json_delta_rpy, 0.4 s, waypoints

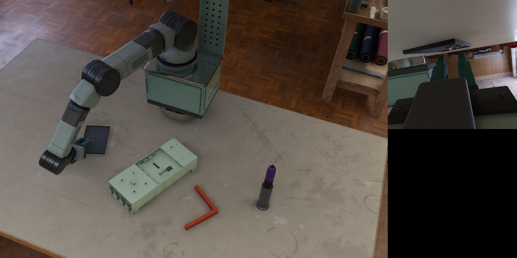R 381 -250 37, -87 -7 -48, 8 -100 0, 22. Camera 1345 531 1347, -66 -23 -72, -37 93 4

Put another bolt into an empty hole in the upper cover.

{"arm": {"position": {"x": 0.0, "y": 0.0, "z": -1.0}, "grip": 0.13}}
